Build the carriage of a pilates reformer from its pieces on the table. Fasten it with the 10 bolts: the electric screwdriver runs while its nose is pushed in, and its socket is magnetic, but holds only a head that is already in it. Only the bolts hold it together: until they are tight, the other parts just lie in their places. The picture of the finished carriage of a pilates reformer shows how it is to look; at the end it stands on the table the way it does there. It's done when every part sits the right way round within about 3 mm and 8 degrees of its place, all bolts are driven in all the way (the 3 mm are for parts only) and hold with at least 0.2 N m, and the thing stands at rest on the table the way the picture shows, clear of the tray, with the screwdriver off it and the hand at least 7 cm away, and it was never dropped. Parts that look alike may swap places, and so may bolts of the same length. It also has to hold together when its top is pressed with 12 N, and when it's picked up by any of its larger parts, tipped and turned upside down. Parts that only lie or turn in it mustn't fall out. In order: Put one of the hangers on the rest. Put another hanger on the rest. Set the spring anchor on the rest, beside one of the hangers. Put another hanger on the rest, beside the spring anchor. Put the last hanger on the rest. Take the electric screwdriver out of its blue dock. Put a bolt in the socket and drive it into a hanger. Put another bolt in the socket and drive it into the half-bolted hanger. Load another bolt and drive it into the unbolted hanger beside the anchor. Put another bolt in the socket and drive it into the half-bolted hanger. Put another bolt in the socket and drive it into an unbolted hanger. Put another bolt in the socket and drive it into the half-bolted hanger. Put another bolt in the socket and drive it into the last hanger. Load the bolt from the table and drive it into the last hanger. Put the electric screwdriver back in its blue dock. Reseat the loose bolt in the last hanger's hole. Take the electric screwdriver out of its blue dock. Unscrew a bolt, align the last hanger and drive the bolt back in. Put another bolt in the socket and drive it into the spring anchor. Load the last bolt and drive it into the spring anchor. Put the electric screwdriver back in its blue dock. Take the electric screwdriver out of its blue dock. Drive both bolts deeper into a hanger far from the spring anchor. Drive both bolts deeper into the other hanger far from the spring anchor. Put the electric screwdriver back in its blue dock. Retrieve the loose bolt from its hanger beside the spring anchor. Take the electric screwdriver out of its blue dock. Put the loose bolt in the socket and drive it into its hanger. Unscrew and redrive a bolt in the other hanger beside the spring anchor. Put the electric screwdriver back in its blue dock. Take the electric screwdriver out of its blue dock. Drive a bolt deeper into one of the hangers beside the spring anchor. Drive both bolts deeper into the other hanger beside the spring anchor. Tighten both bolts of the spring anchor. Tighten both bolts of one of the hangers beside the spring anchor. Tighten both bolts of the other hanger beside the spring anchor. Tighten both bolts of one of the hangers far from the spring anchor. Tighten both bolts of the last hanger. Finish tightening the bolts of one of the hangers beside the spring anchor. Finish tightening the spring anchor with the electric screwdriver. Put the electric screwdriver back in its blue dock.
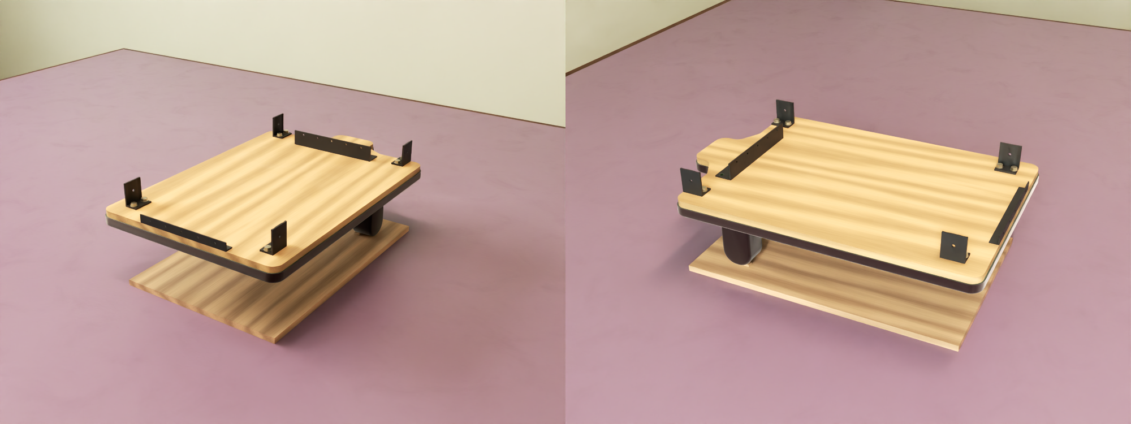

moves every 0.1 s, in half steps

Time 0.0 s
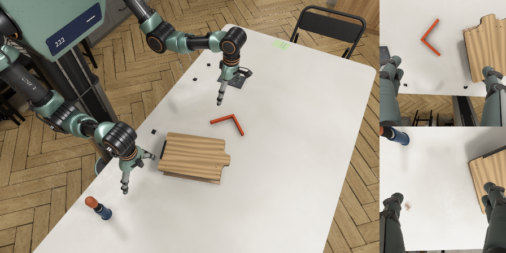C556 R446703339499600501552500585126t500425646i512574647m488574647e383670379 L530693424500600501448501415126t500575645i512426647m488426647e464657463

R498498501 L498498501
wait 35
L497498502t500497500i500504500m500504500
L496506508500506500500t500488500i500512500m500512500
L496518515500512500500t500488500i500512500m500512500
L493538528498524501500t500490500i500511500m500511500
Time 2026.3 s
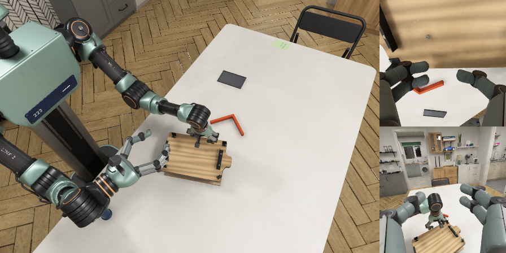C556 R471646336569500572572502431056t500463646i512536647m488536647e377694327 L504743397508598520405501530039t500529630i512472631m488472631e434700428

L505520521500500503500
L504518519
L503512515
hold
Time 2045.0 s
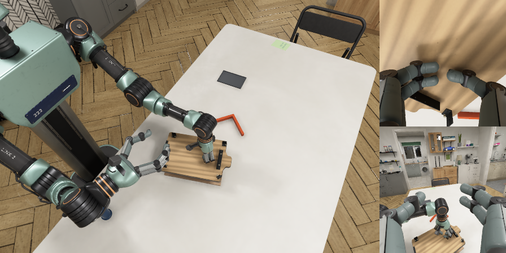C556 R471646336569500572572502431056t500463646i512536647m488536647e377694327 L505751381501600500466500594011t500515630i512487631m488487631e438693424

L497476502499502498500
L497470502500508500500
L496474498500528500500
L497482492500554500500
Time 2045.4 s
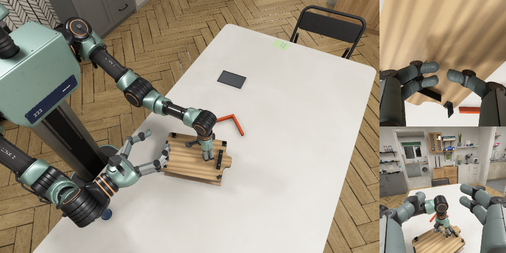C556 R471646336569500572572502431056t500463646i512536647m488536647e377694327 L505747381501600500474500596011t500515630i512487631m488487631e438693424

L496492488500576500500
L495496486500586500500
L493498488500590500500
L493496488500590500500
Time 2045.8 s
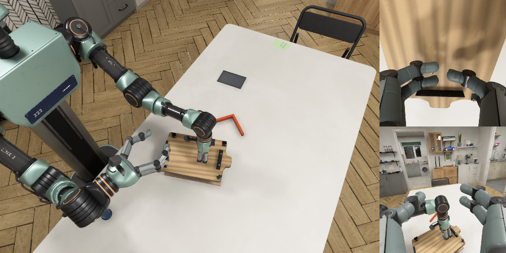C556 R471646336569500572572502431056t500463646i512536647m488536647e377694327 L505746378500600500530500595011t500515630i512487631m488487631e438691423

L495494486500592500500
L495496486498592501500
L494498489498580501500
L495498494499560498500
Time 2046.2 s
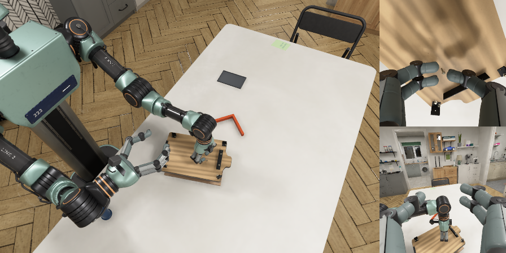C556 R471646336569500572572502431056t500463646i512536647m488536647e377694327 L504746375499600499580501560011t500515630i512487631m488487631e439689421

L496496498499534498500
L496498501500514500500
L497498502
L498498501500500500500
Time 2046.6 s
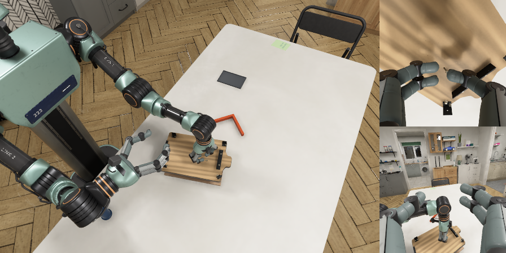C556 R471646336569500572572502431056t500463646i512536647m488536647e377694327 L504746375499600499588501547011t500515630i512487631m488487631e438689421

hold
hold
L497496502
hold
hold
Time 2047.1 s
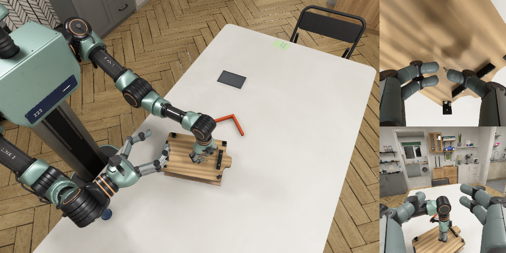C556 R471646336569500572572502431056t500463646i512536647m488536647e377694327 L504746375499600499588501547011t500515630i512487631m488487631e438689421

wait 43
L497496502
L497492502
L497488502500496500500
L497482502500484500500
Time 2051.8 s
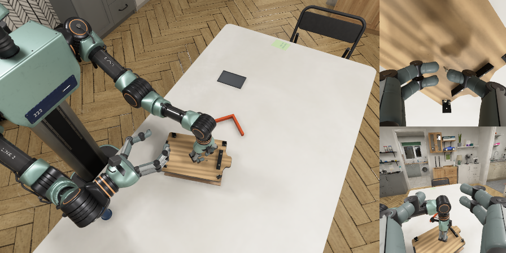C556 R471646336569500572572502431056t500463646i512536647m488536647e377694327 L504744375499600499587501549011t500515630i512487631m488487631e438689421

L497480500500468500500
L497484500500446500500
L498488501500426500500
L498492501500410500500
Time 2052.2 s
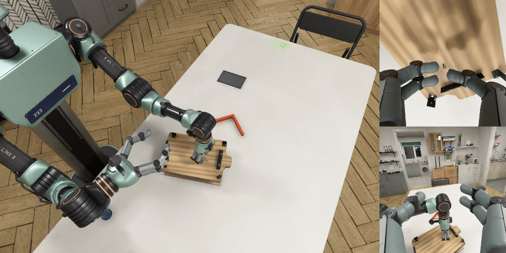C556 R471646336569500572572502431056t500463646i512536647m488536647e377694327 L504742374500600499560501580011t500515630i512487631m488487631e439689420

L498494501500400500500
L498496501501394502500
L498498501501394502500
L498498501500392500500
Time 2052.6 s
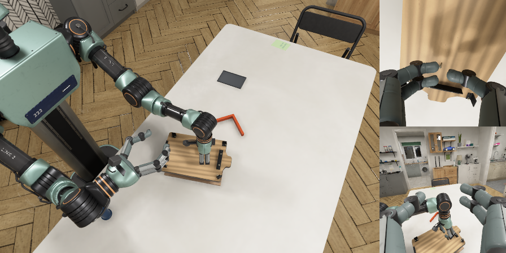C556 R471646336569500572572502431056t500463646i512536647m488536647e377694327 L504742374500600499491501600011t500515630i512487631m488487631e439688420

L497500500500394500500
L497500500500394500500
L497498500500394500500
L497498502500396500500
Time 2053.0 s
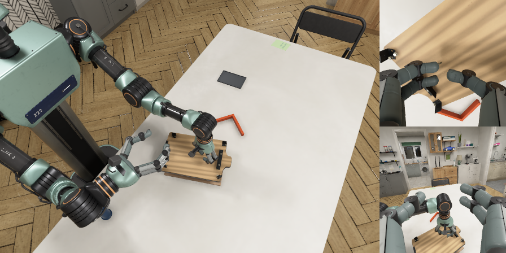C556 R471646336569500572572502431056t500463646i512536647m488536647e377694327 L504742374501600500426501567011t500515630i512487631m488487631e439688420

L498498501500396500500
L497498500500394500500
L497498500500396500500
L497498500500394500500
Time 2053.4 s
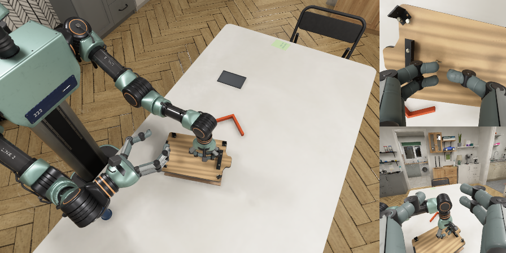C556 R471646336569500572572502431056t500463646i512536647m488536647e377694327 L505742373500600500400500499011t500515630i512487631m488487631e439688420

L498498501500394500500
L497496500500394500500
L497496500500396500500
L497496500500396500500
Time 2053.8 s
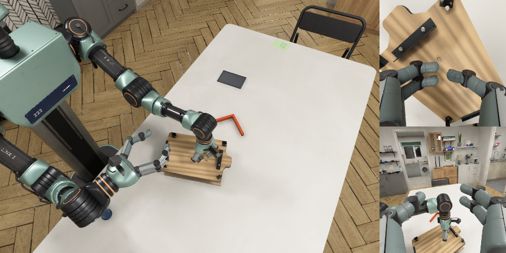C556 R471646336569500572572502431056t500463646i512536647m488536647e377694327 L505742373500600501427500431011t500515630i512487631m488487631e439687419

L497498502500394500500
L497498502500394500500
L498500501500396500500
L498502501500406500500
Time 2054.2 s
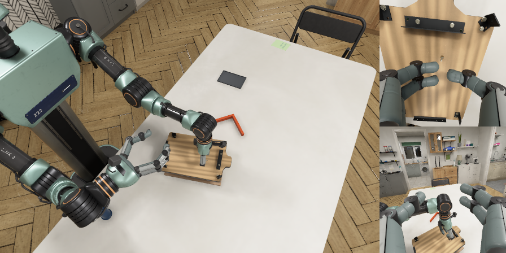C556 R471646336569500572572502431056t500463646i512536647m488536647e377694327 L505742373500600500492500400011t500515630i512487631m488487631e439687420

L498506501500418500500
L498512501500442500500
L498516501500462500500
L497520502500480500500
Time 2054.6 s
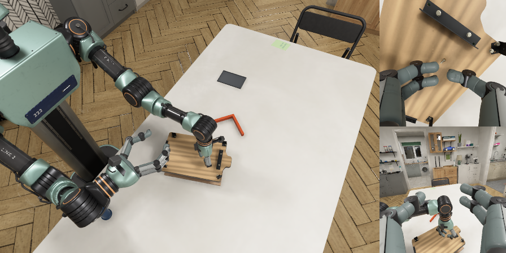C556 R471646336569500572572502431056t500463646i512536647m488536647e377694327 L505745373499600500530501405011t500515630i512487631m488487631e439687419

L497518502
L497514502
L497506502
L497502502
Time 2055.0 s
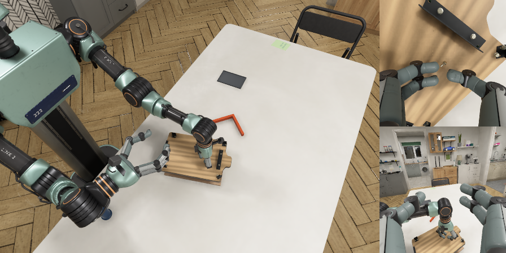C556 R471646336569500572572502431056t500463646i512536647m488536647e377694327 L505748373499600500531501405011t500515630i512487631m488487631e439687419

hold
hold
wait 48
L497500502
L497504502502498499500
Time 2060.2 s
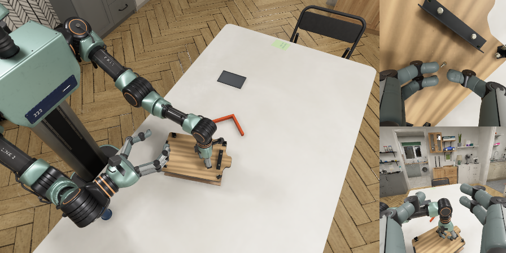C556 R471646336569500572572502431056t500463646i512536647m488536647e377694327 L505749373499600500531501405011t500515630i512487631m488487631e439687420

L497510502
L498510501500498500500
L497510502500496500500
L497504502
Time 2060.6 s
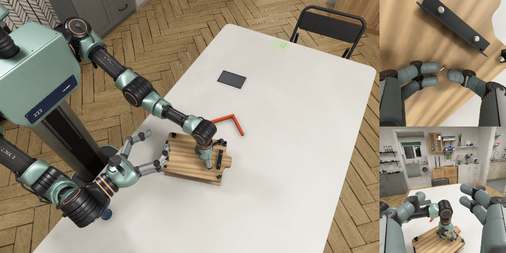C556 R471646336569500572572502431056t500463646i512536647m488536647e377694327 L505751373500600501533501406011t500515630i512487631m488487631e440686419

hold
L497498502
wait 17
L496498501
hold
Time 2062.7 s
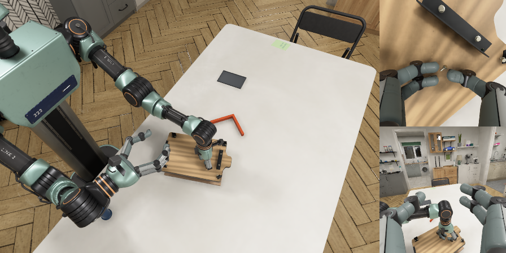C556 R471646336569500572572502431056t500463646i512536647m488536647e377694327 L505752373500600501533501406011t500515630i512487631m488487631e440686419

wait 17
L496498501
L496500501
hold
hold
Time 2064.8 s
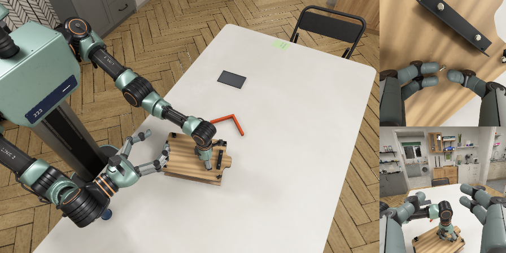C556 R471646336569500572572502431056t500463646i512536647m488536647e377694327 L505752373500600501533501406011t500514630i512487631m488487631e440686419

hold
hold
hold
hold
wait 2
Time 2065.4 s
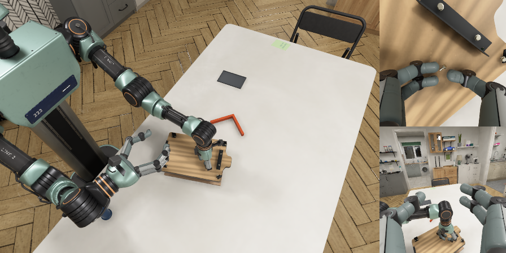C556 R471646336569500572572502431056t500463646i512536647m488536647e377694327 L505752373500600501533501406011t500514630i512487631m488487631e440686419

hold
hold
hold
hold
hold
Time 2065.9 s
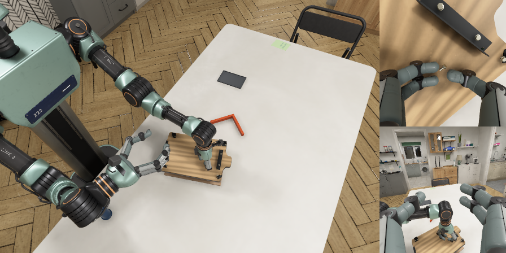C556 R471646336569500572572502431056t500463646i512536647m488536647e377694327 L505752373500600501533501406011t500514630i512487631m488487631e440686419

hold
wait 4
L495500504t500499500i500501500m500501500
Lt500495500i500505500m500505500
hold
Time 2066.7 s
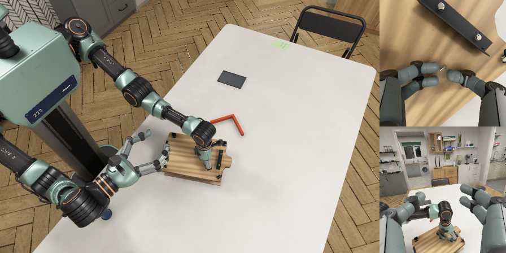C556 R471646336569500572572502431056t500463646i512536647m488536647e377694327 L505752373500600501533501406008t500513629i512488631m488488631e439687419

Lt500496500i500505500m500505500
Lt500496500i500505500m500505500
Li500505500m500505500
Lt500496500
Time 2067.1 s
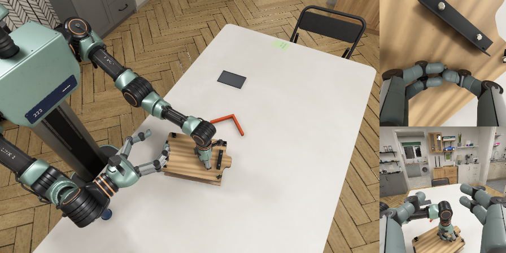C556 R471646336569500572572502431056t500463646i512536647m488536647e377694327 L505752373500600501533501406000t500508629i512494631m488494630e439687419

L497498502t500500499i500501499m500501499
Lt500498499i500502499m500502499
L497496502t500496497i500504498m500504498
L497492502
